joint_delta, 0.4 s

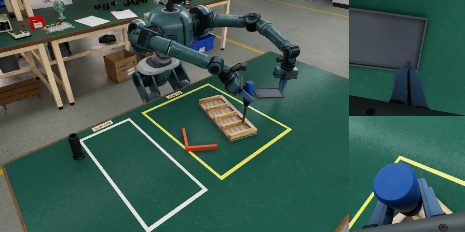R joints 111 25 -125 72 -59 23 -6, 686 -77 930, 59 49 -64, 64 -77 0, 35. L joints 100 24 -126 45 -59 74 152, 627 284 807, 1 -2 -100, 66 75 -1, 2. Torso joints 270. Base. Camera 1223 -915 1535, -63 49 -60, 62 78 -1

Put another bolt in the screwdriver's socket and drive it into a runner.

R494499498499499496498466 L515549577568510502201498 B500500500
